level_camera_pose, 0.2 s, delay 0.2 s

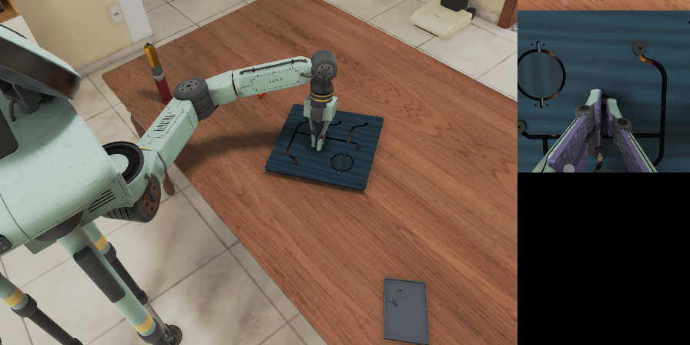R 72 971 932, -9 98 -20, -93 -1 36, 6. Base. Camera 1014, -8 76 65, 99 11 0
R518743483491598480407499536006 B500500500

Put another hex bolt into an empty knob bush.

R518743483491598480407499536000
